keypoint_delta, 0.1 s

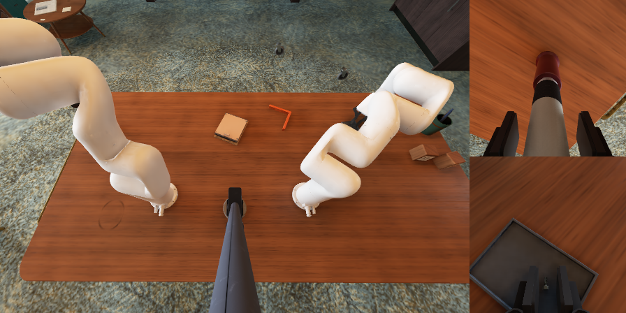R 660 745 553, -52 71 -47, -68 0 74, 16. L -671 588 540, 0 100 0, -85 0 -53, 52. Camera 786, 0 91 42, 100 0 0

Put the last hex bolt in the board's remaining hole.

R501505497495500505501500498 L500500500504500502496500498
